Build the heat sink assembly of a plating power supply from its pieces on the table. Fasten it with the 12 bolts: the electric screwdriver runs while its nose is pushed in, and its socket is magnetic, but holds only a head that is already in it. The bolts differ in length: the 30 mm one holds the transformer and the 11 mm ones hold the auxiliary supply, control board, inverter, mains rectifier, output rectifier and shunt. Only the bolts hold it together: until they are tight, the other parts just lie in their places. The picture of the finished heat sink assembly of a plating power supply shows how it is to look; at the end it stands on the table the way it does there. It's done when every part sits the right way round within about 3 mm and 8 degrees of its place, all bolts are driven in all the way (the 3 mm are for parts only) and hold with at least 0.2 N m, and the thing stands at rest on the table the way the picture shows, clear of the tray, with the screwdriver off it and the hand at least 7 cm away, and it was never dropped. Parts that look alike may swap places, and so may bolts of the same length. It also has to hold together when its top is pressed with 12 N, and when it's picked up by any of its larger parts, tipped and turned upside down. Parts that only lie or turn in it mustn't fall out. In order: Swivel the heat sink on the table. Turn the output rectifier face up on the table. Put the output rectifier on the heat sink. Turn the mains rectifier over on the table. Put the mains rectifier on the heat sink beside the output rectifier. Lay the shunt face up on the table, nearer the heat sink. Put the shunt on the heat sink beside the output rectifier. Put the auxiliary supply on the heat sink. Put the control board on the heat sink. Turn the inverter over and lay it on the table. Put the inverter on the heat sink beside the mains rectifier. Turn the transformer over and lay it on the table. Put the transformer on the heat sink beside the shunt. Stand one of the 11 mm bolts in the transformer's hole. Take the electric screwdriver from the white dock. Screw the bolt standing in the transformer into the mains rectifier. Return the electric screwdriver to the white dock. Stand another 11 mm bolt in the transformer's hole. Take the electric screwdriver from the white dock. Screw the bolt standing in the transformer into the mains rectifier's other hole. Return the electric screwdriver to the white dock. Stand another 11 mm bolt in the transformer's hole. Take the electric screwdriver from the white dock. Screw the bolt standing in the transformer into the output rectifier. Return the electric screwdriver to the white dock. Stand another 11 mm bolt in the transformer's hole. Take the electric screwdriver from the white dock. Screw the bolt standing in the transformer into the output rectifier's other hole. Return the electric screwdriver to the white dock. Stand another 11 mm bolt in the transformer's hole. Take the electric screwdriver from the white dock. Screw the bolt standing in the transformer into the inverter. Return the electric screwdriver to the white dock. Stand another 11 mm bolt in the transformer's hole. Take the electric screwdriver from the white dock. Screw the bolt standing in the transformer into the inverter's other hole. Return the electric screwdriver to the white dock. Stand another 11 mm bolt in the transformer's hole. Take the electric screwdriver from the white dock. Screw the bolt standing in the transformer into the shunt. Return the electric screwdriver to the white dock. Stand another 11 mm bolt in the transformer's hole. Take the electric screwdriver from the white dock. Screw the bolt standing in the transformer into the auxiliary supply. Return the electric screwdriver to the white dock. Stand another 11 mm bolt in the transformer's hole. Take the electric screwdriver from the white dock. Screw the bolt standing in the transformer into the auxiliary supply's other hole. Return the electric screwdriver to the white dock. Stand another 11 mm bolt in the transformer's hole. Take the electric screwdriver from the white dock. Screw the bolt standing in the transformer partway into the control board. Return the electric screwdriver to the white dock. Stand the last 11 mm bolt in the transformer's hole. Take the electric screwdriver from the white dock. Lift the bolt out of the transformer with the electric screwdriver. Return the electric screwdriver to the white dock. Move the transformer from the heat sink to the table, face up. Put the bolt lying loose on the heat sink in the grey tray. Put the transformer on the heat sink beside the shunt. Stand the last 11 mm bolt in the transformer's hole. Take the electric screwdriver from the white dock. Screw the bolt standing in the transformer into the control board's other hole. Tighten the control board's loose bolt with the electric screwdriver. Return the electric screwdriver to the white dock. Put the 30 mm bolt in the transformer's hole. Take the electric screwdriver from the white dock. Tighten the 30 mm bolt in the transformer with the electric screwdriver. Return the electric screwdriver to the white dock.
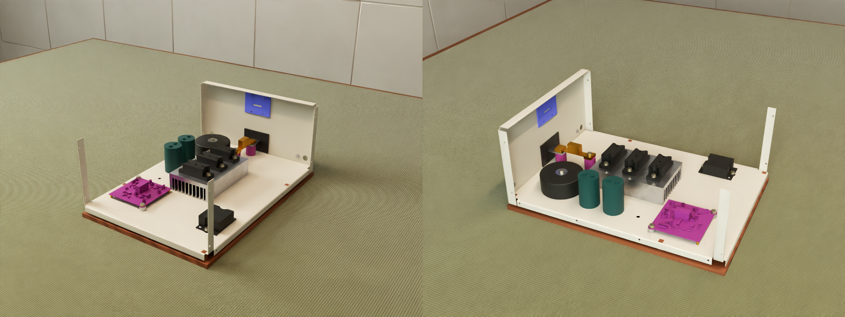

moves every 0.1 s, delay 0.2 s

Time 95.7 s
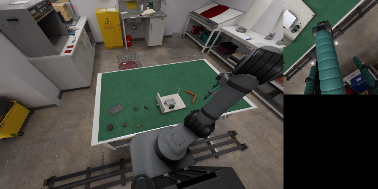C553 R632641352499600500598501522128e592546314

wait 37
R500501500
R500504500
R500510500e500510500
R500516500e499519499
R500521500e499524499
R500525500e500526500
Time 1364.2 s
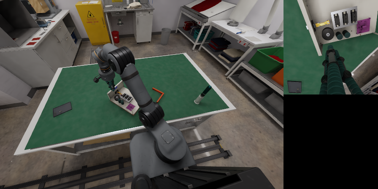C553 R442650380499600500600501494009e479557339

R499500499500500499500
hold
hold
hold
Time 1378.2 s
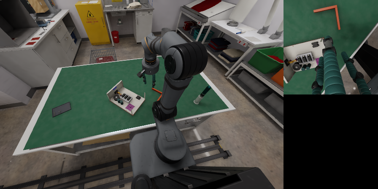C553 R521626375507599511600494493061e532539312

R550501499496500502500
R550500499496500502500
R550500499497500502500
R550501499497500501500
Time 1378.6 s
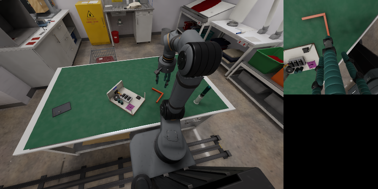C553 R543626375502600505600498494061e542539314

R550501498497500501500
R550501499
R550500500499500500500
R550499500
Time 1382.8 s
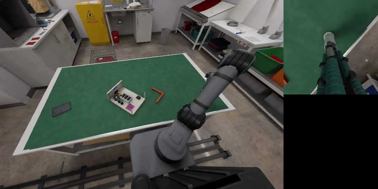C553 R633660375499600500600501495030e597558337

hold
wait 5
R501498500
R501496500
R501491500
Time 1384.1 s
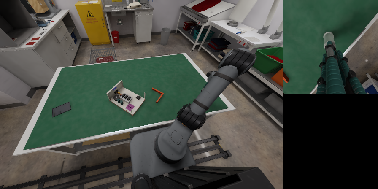C553 R633656374499600500600501495030e596557336

R499465500
R499467500
R500471500
R500479500
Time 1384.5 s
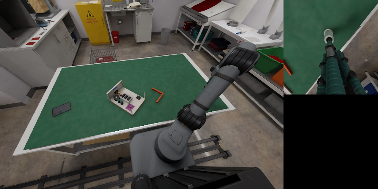C553 R633642374499600500600501495030e594553333

R500487500
R500493500
hold
hold
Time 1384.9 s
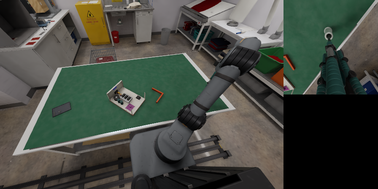C553 R633633374499600500600501495030e593552332

hold
hold
hold
R500499500
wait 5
R495499500
R489498500
R478495501
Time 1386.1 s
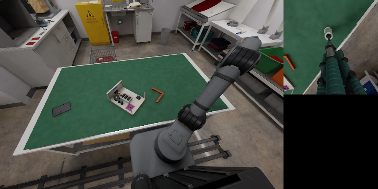C553 R633632375499600500600501495030e593552332

R466493502
R457492502
R452491502
R450492501
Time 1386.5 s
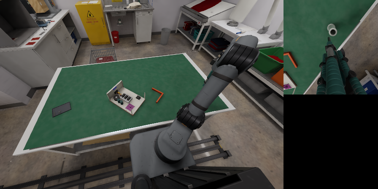C553 R624631375499600501600501495030e586549330

R449494501
R450496501
R451497502
R450498502
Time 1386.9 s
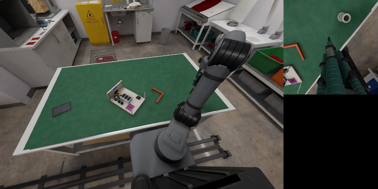C553 R602628376500600501600500495030e571543326

R449499502
R449499502
R449499502e479497494
R449499503500500500500
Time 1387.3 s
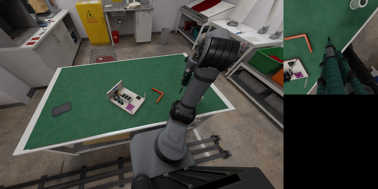C553 R580628376500600500600500495030e559541323

R449499503
R449499502
R450499502
R450499502
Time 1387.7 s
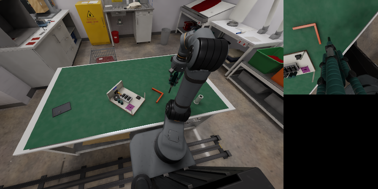C553 R558628377500600500600500495030e549540320

R449499502
R449499502
R450499502
R451499502
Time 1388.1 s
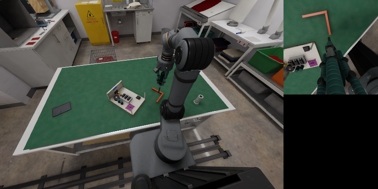C553 R538628378500600500600500495030e540540321

R450499502
R449499502
R449499502
R450499502
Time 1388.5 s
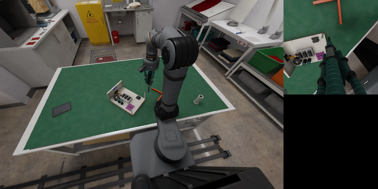C553 R513628379500600499600500495030e530540324

R450499502
R449499502
R449500502
R449500502
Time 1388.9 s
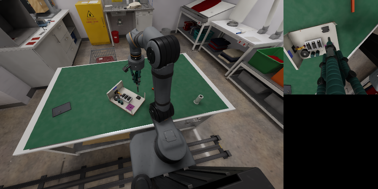C553 R491628380501600499600499495030e517542329

R450499501501500500500
R450499501
R449499501
R452502502
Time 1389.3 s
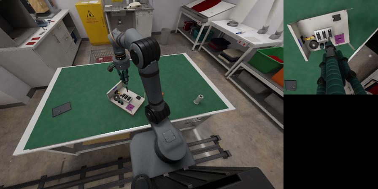C553 R469628380501600499600499495030e503546334

R457506502
R467516502
R478526501
R489531501
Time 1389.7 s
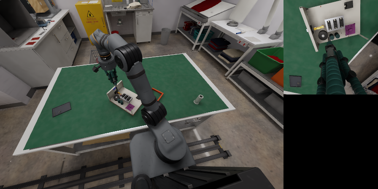C553 R448629381502600499600498495030e487554338

R497532500
R501524500
R502514500
R502505500
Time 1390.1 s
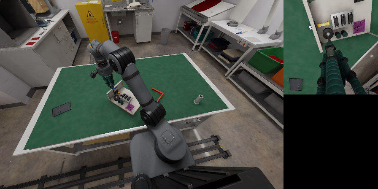C553 R441642381502600500600498495030e481558340

hold
hold
hold
hold
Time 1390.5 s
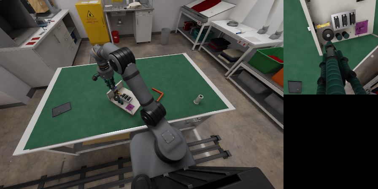C553 R441646381501600500600499495030e481558341

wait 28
R500500500
R501502501
R501503501
R501503502
R501504502
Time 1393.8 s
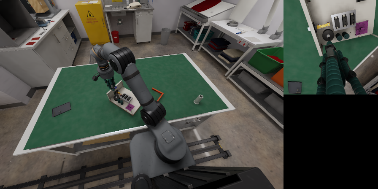C553 R442647381501600500600499495030e482558341

R501504501
R501503501
R501502501
R501501500
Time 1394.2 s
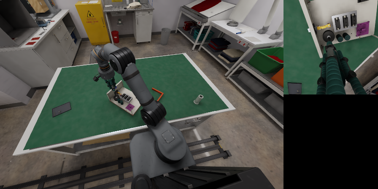C553 R442649382501600500600499495030e481559342

hold
R500500499
hold
R500500500
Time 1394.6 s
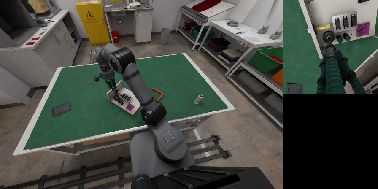C553 R442650382501600500600499495030e481559342

R500500500
R500500500
R500500500
R500500500
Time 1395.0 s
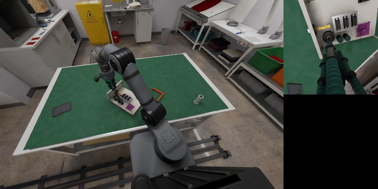C553 R442650382501600500600499495030e481559342

R500499500
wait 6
R500500500
R500503500
R500505500
hold
R500503500
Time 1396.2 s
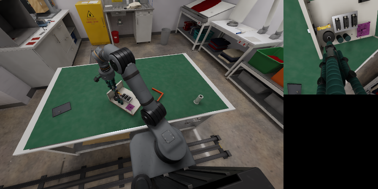C553 R442650382501600500600499495030e481559342

hold
hold
hold
hold
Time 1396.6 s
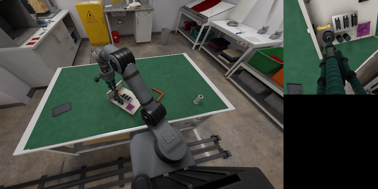C553 R442651382501600500600499495030e481560343

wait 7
R501501500
R501500500
R500498500
R499495499
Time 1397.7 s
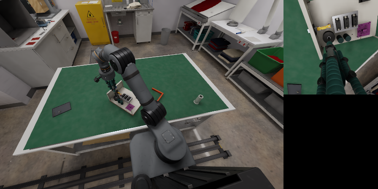C553 R442651382501600500600499495030e481559343

R499491499
R501487499
R506481499
R513475500
